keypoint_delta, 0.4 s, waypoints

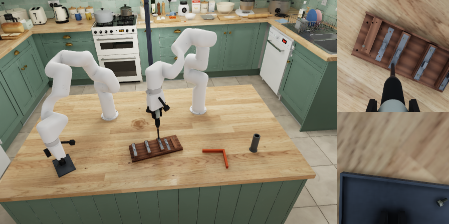R -649 999 898, 1 100 1, 68 0 -73, 11. L -90 790 1051, 2 100 -3, -75 0 -66, 34. Camera 1028, -2 60 80, 100 3 0

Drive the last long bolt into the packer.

R500501500497499504503499497 L500504499526500524474500480
